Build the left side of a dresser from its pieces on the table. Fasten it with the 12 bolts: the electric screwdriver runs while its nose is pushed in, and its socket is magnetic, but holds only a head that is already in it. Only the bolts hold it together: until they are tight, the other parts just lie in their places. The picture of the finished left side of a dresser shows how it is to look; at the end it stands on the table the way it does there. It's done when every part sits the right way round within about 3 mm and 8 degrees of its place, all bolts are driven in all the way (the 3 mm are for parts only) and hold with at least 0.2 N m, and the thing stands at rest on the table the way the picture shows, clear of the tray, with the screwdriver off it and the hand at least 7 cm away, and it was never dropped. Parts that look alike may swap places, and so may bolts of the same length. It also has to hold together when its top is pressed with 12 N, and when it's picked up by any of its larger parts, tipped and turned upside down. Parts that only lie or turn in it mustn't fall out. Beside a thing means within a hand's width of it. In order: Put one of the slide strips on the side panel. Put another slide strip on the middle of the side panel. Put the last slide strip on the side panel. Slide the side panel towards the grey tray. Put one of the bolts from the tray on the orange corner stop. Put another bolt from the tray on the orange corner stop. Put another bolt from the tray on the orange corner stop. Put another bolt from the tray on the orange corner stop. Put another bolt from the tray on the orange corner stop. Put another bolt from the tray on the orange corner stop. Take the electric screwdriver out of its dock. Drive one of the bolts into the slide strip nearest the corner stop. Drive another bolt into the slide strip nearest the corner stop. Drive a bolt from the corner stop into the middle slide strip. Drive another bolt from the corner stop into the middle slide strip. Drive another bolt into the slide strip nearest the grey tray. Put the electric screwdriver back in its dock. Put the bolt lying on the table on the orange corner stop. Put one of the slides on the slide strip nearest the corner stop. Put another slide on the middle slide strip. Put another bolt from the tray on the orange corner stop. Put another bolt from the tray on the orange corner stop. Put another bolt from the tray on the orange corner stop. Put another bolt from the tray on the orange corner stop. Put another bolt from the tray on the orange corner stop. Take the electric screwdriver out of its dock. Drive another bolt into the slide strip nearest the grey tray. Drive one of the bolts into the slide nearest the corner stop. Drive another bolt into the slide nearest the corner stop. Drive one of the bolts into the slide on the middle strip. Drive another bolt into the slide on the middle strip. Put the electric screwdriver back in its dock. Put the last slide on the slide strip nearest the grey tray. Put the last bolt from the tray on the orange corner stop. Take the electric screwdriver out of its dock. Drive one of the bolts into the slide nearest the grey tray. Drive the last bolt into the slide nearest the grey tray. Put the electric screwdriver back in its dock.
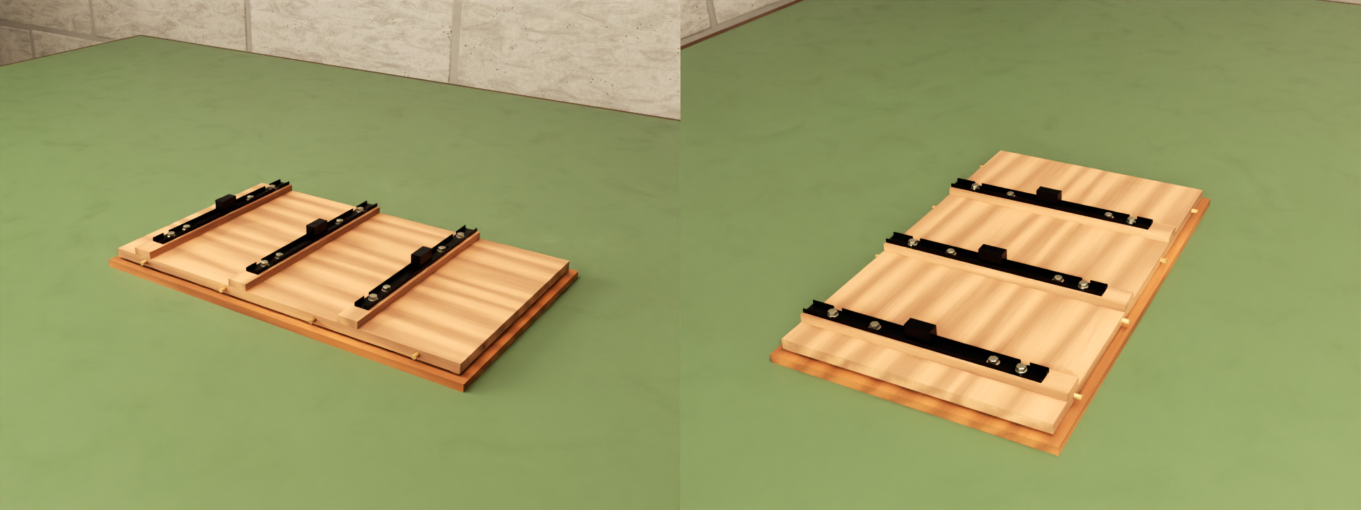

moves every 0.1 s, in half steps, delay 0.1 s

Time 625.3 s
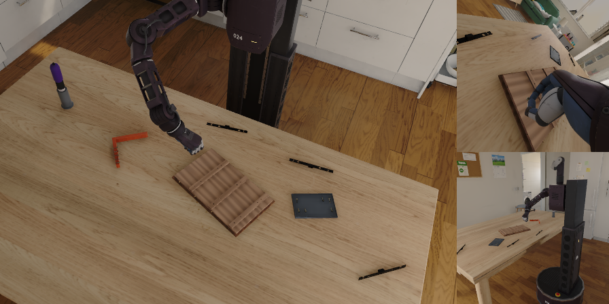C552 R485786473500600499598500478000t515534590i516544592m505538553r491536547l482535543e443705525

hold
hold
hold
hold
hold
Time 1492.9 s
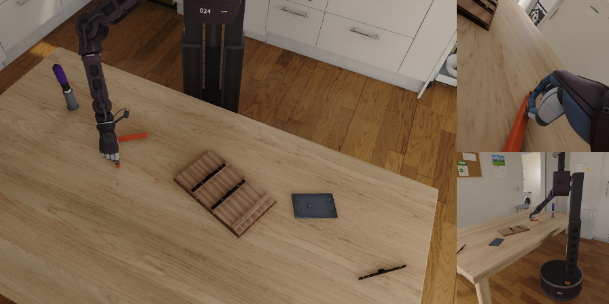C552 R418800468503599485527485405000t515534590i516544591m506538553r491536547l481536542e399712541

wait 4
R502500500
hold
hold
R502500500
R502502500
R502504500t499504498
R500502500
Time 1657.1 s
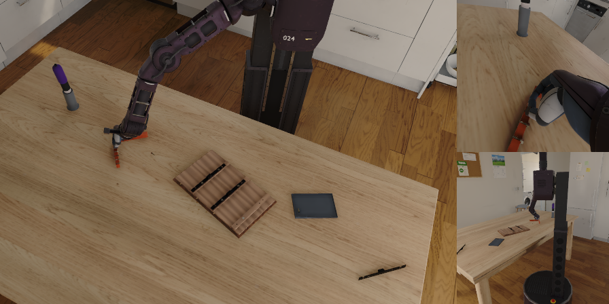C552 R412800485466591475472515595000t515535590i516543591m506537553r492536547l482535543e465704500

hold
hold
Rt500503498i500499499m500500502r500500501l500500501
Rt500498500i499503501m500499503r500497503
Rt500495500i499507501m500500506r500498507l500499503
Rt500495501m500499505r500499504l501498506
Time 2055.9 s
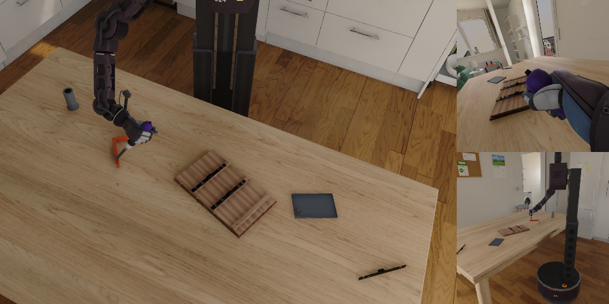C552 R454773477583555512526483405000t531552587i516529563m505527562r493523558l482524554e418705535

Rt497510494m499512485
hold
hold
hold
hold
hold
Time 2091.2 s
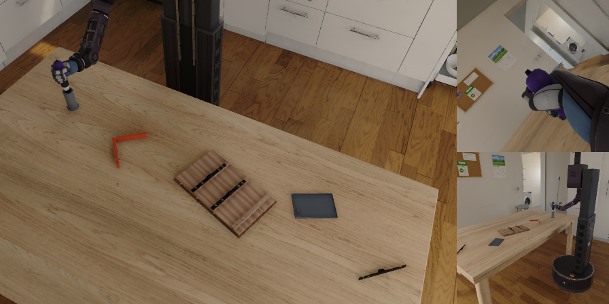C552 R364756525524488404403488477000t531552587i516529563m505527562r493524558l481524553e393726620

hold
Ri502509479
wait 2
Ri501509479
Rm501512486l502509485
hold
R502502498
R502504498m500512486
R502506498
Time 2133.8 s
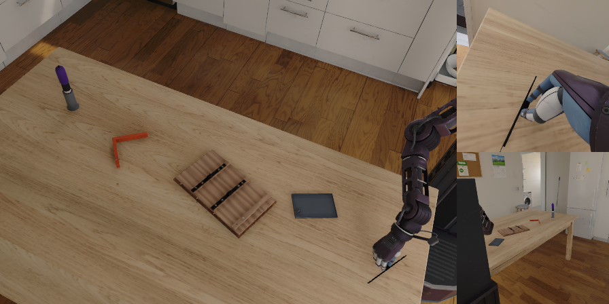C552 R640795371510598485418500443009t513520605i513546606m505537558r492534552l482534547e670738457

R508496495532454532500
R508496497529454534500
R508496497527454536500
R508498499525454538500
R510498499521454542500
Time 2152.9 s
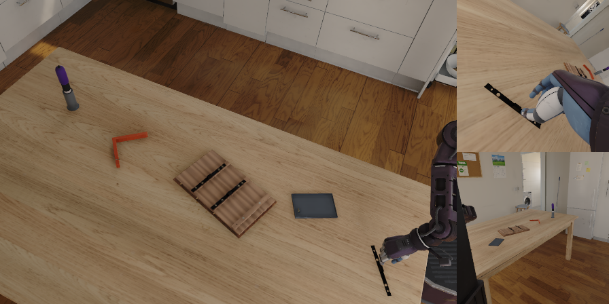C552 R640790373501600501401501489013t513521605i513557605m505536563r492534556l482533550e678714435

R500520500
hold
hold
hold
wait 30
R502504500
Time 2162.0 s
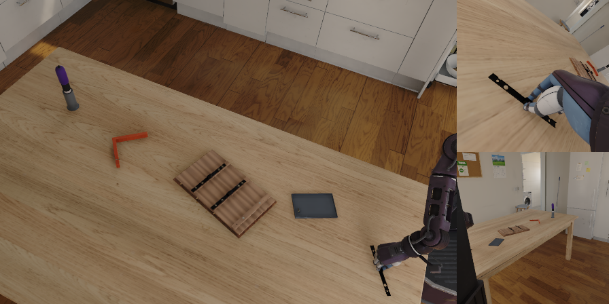C552 R640801373500600501400500490000t513532605i513548606m505537559r492534552l482534547e683724432

hold
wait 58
R502494500
R502482500
R502468500
R500454502
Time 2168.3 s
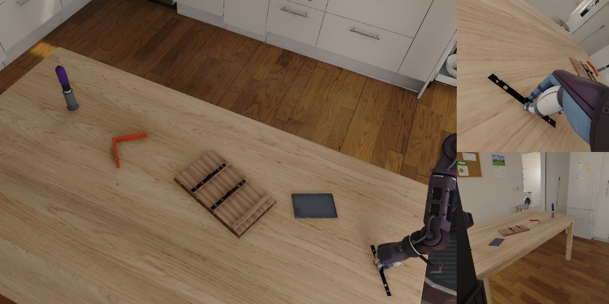C552 R640800373500600501401500490000t513532605i513548606m505537559r492534552l482534547e683723432

R500450500
R500452500
R502458498
R502464498
R502474498
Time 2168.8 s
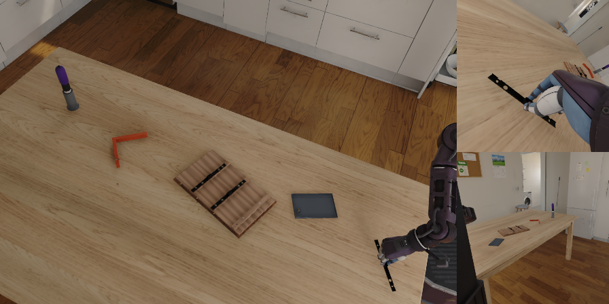C552 R639790373500600501400500490000t513532605i513548606m505537559r492534552l482534547e679716435

hold
hold
R502498500
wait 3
Rt501505499
hold
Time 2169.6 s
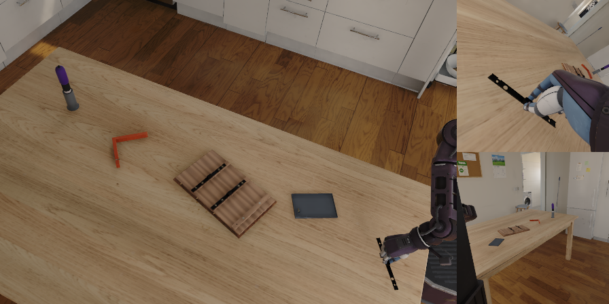C552 R639786372500600501400500490000t513532605i513548606m505537559r492534552l482534547e678713436

B495496502
B487489506
B477480511
B469472515
B461465518
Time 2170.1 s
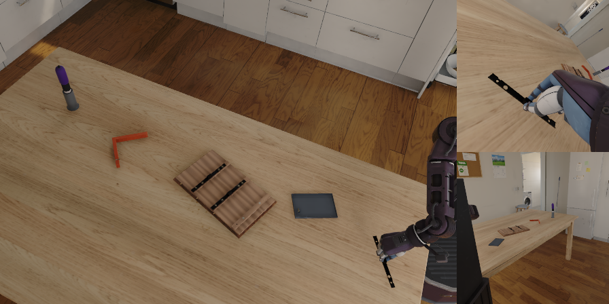C552 R636786375500600501401500488000t513531605i513548606m505537559r492534552l482534547e674714439

B455460521
B452457523
B451455524
B450455524
B453457522
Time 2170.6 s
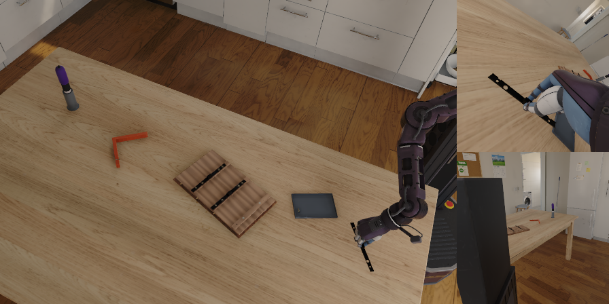C552 R621786387500600501402500480000t513531605i513548606m505537559r492534552l482534547e655714452

B456460521
B462466518
B468472515
B477480511
B487488506
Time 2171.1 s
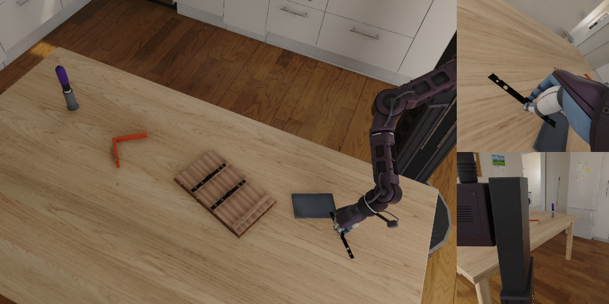C552 R607786396500600501404500474000t513531605i513548606m505537559r492534552l482534547e636713464

B493493503
B492490505
B484479510
B474467516
B468458520
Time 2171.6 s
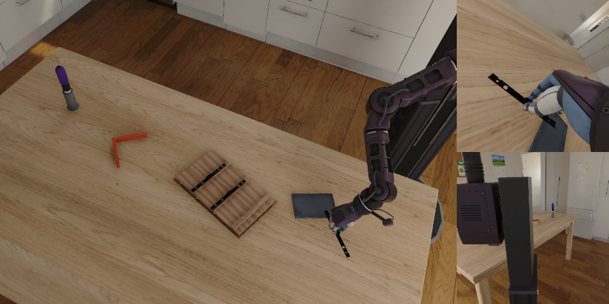C552 R603786396499600501404500471000t513531605i513548606m505537559r492534552l482534547e629713466

B465455521
B466455521
B471462518
B479472513
B488485507
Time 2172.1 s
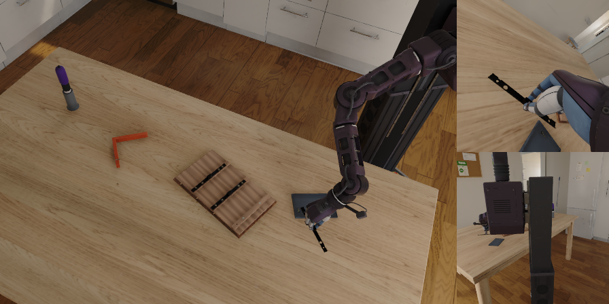C552 R585787400500600501407501464000t513531605i513548606m505537559r492534552l482534547e608713470

B495493504
B496491504
B491480508
B486469511
B481460515
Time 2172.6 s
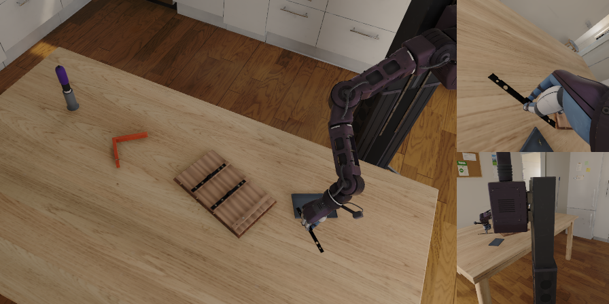C552 R582786398499600501407500462000t513531605i513548606m505537559r492534552l482534547e600713470

B478453518
B476448520
B475446521
B475445522
B475446521
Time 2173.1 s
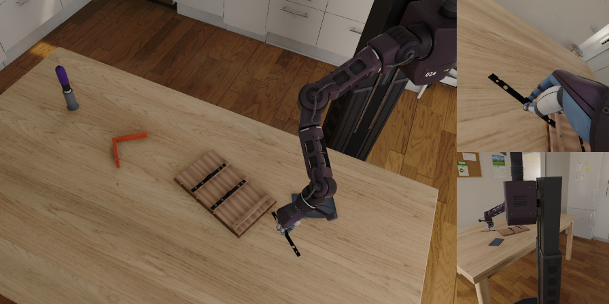C552 R562787394500600501410500456000t513531605i513548606m505537559r492534552l482534547e578714467

B477449519
B479454517
B482462515
B486472512
B491481508
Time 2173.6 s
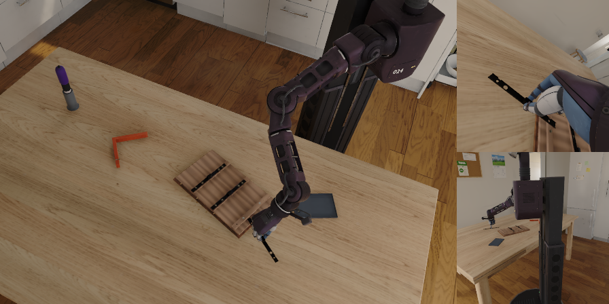C552 R545787389500600501413501451000t513531605i513548606m505537559r492534552l482534547e555713463

hold
hold
hold
hold
hold
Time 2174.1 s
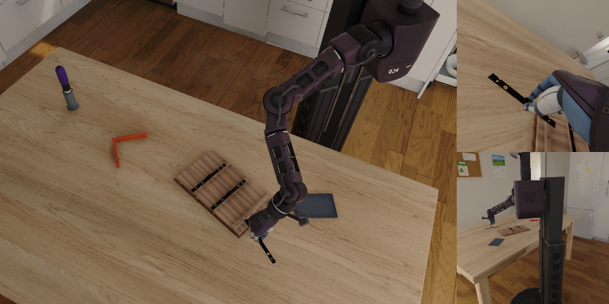C552 R543786388500600501414500450000t513531605i513548606m505537559r492534552l482534547e550713461

hold
hold
hold
hold
hold
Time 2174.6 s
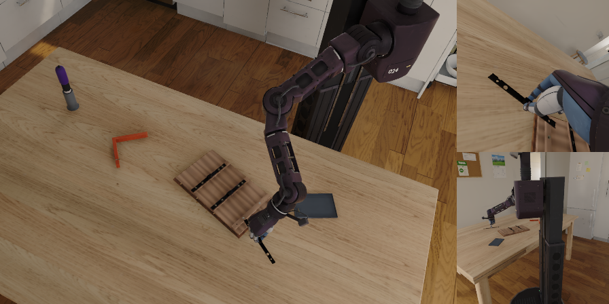C552 R542786388500600501414500450000t513531605i513548606m505537559r492534552l482534547e551713461

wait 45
R502498504502496500500
R501498508504484502500
R499498516508472505500
R498498524510458507500
R498496528513450509500
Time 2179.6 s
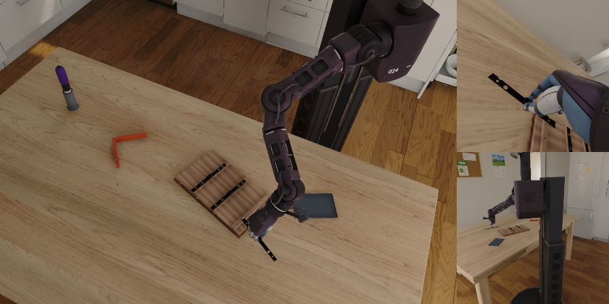C552 R542786389498600503419501442000t513531605i513548606m505537559r492534552l482534547e549711462

R498496530513444509500
R498496530514440507500
R498498532514438507500
R498498532514438505500
R495498534512440503500
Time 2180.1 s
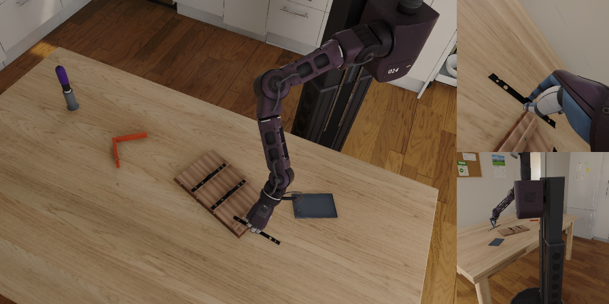C552 R541786397487598511458505409000t513531605i513548606m505537559r492534552l482534547e544698464

R495496534510440501500
R497494534510440499500
R497494534510438497500
R495496536509438493500
R495496538505438490500
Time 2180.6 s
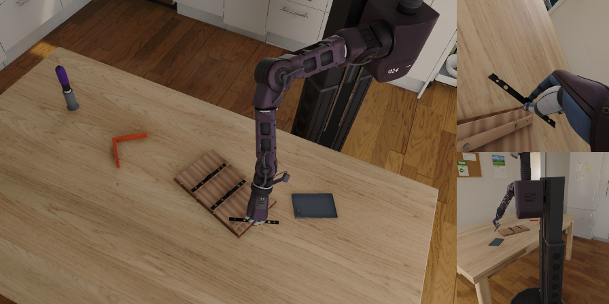C552 R539786405481598511509513401000t513531605i513548606m505537559r492534552l482534547e544686462

R495498542505440486500
R495496540503442484500
R493496542501444482500
R493496540498448480500
R493502536494454479500
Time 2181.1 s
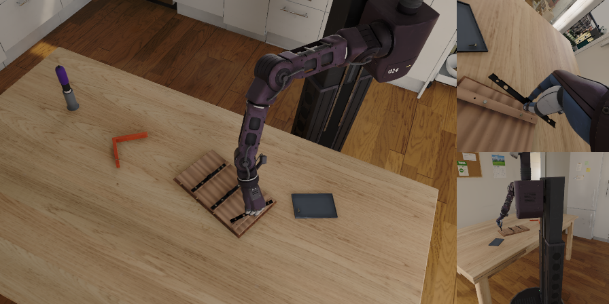C552 R538785414489599505556511418000t513531605i513548606m505537559r492534552l482534547e544684462

R496514530493466481500
R499532518497482490500
R501542508
R504540502
R504526498500500500500
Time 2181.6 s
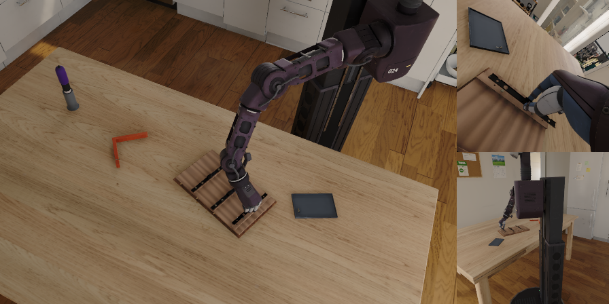C552 R537791419498600501572502430000t513532605i513548606m505537559r492534552l482534547e543695466

R504512498
hold
hold
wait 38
R502502502
R502506500
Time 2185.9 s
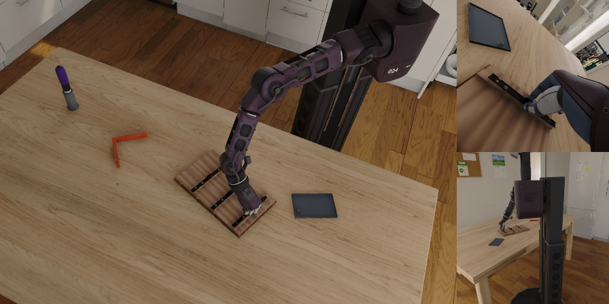C552 R537794419498600501572502430000t513532605i513548606m505537559r492534552l482534547e543699467

R502508500
R502506500
hold
hold
hold
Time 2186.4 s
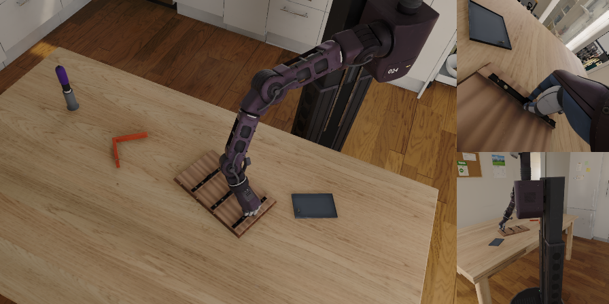C552 R537796418498600501572502430000t513531605i513548606m505537559r492534552l482534547e544702467

hold
hold
hold
hold
hold
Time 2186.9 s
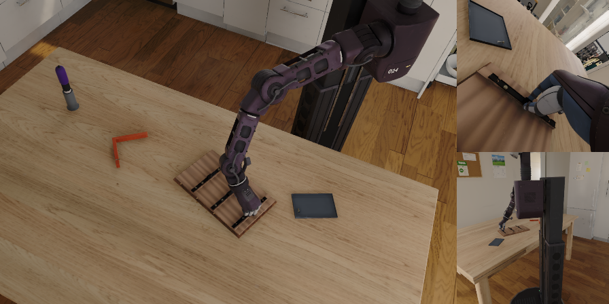C552 R537796418498600501572502430000t513531605i513548606m505537559r492534552l482534547e544702467

hold
hold
hold
hold
hold
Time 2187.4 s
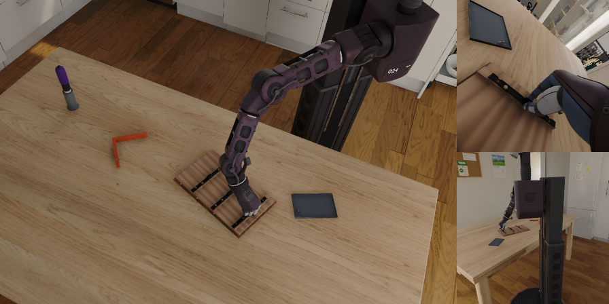C552 R537796419498600501572502430000t513531605i513548606m505537559r492534552l482534547e543702467

hold
hold
hold
hold
hold
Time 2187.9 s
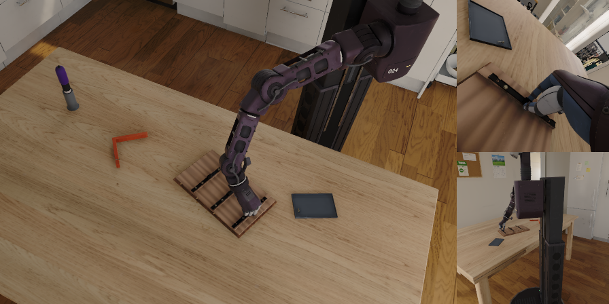C552 R537796418498600501572502430000t513531605i513548606m505537559r492534552l482534547e544702467

hold
hold
hold
hold
hold
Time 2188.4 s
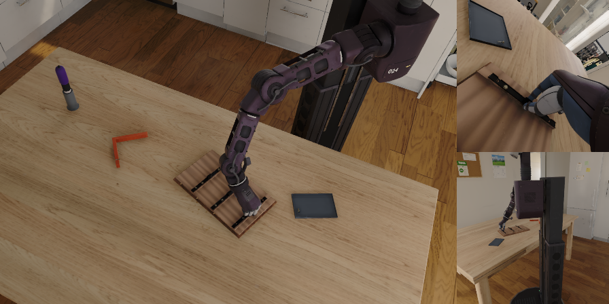C552 R537796418498600501572502430000t513531605i513548606m505537559r492534552l482534547e544702467

hold
hold
hold
Rt500504499i500496499
Rt500501500i500499500
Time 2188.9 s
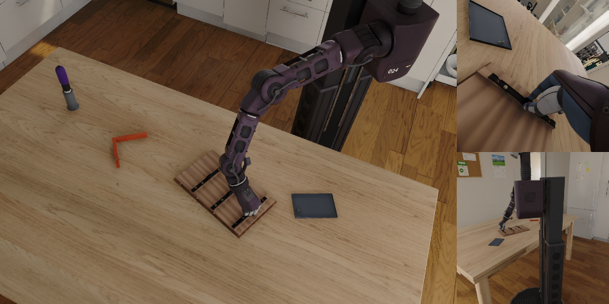C552 R537796418498600501572502430000t513531605i513548606m505537559r492534552l482534547e544702467

Rt500499500i500501500
Rt500497500i500503500
Rt500495500i499505500
Rt500489499i499511499m500500502r500500502l500500501
Rt500491499i500508499l500499502
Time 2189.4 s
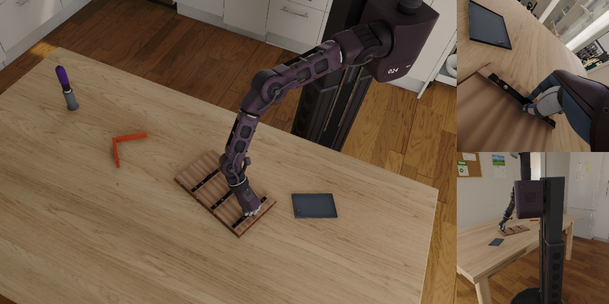C552 R537796418498600501572502430004t513528605i513552606m505537559r492534552l482534547e544702467

Rt500495499i500505499r500500503
Ri500501500m500500502l500500502
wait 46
R502498500
R504498496
R507498492
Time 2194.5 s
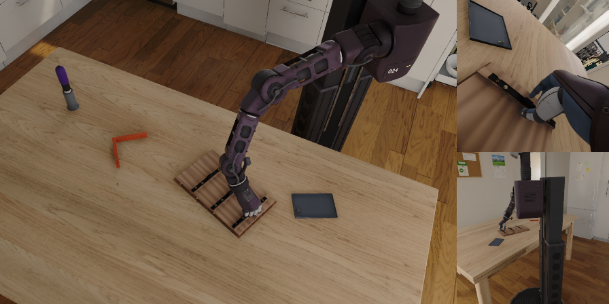C552 R537796418498600501572502430014t513521604i513558605m505536562r492534555l482533550e544702467

R509498493
R506498494
R506498496
hold
hold
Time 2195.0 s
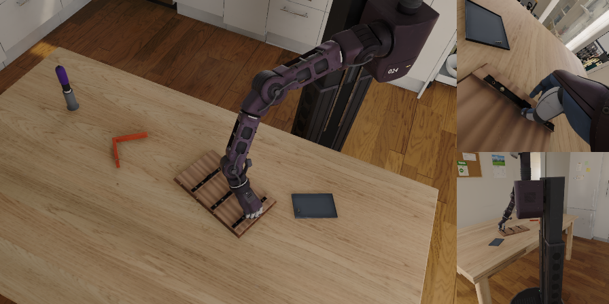C552 R538796417498600501572502430014t513521604i513558605m505536562r492534555l482533550e544702467

hold
hold
hold
hold
hold
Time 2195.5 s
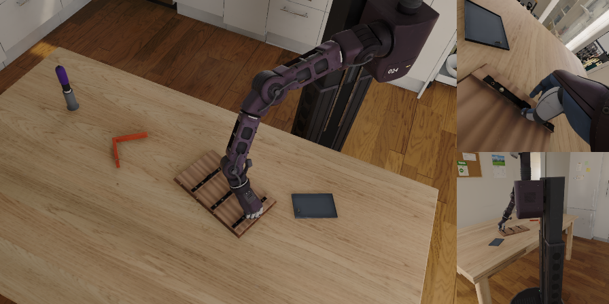C552 R538796417498600501572502430014t513521604i513558605m505536562r492534555l482533550e544702467

hold
hold
R504500500
hold
hold
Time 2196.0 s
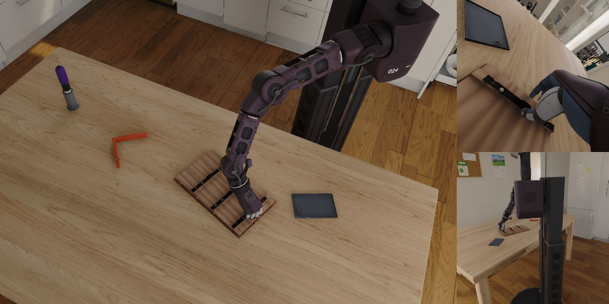C552 R538796417498600501572502430014t513521604i513558605m505536562r492534555l482533550e544702467

hold
R502498502
hold
hold
hold
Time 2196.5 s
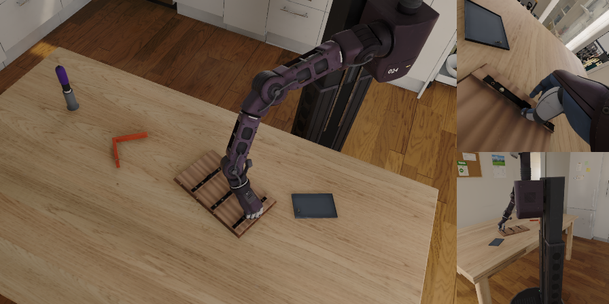C552 R538796417498600501572502430014t513521604i513558605m505537562r492534555l482533550e544702467

hold
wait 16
R504496500
hold
hold
hold
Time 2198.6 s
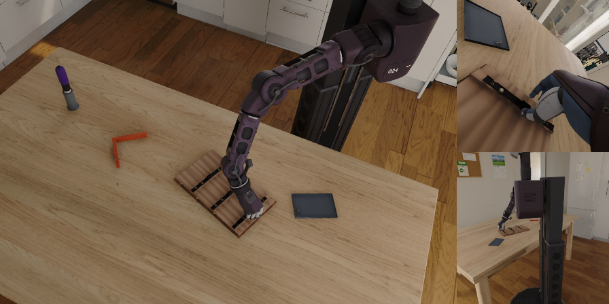C552 R538796416498600501572502430014t513521604i513558605m505537562r492534555l482533550e544702467

hold
hold
hold
hold
hold
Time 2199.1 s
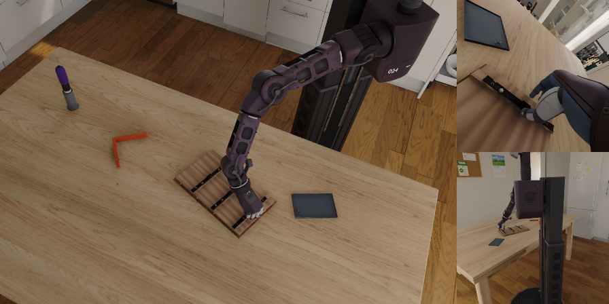C552 R538796416498600501572502430014t513521604i513558605m505537562r492534555l482533550e544702467

hold
hold
hold
hold
hold
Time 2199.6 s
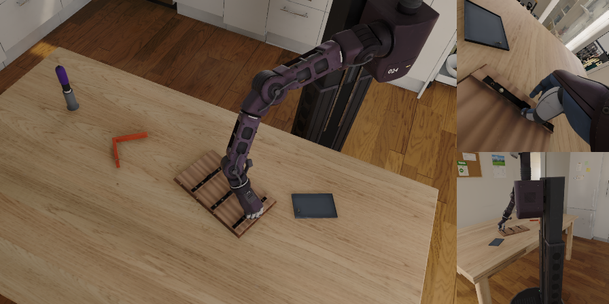C552 R538796417498600501572502430014t513521604i513558605m505537562r492534555l482533550e544702467

hold
hold
hold
hold
hold
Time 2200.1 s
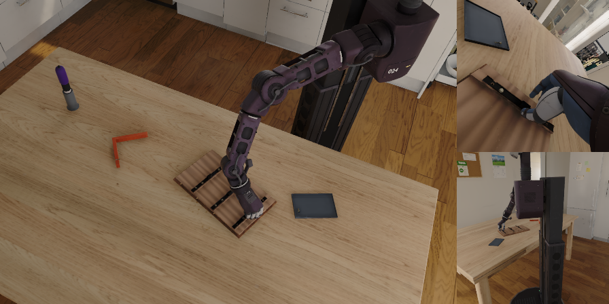C552 R538796417498600501572502430014t513521604i513558605m505537562r492534555l482533550e544702467

hold
hold
hold
hold
hold
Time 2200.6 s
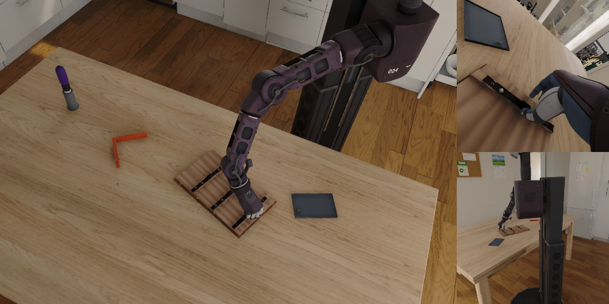C552 R538796417498600501572502430014t513521604i513558605m505537562r492534555l482533550e544702467

hold
hold
hold
R502498502
R500492504
